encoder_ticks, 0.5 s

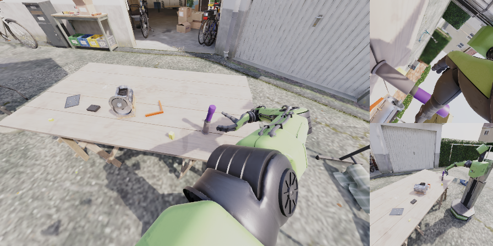R joints -42 71 46 105 -48, 255 -534 136, 94 33 -5, -34 94 -10, 96, tips 15 -12 123, 21 105 125, 4 107 126, -13 107 121. Torso joints 668. Base. Head -48 50. Camera 101 -58 659, 43 -48 -77, -74 -67 0
1575,2852,2575,3240,1506,96,15,-12,123,21,105,125,4,107,126,-13,107,121,668,0,0,2048,1502,2616

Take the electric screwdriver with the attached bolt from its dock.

1599,2852,2601,3194,1529,96,15,-12,124,21,106,125,4,107,126,-13,107,121,668,0,0,2048,1503,2616
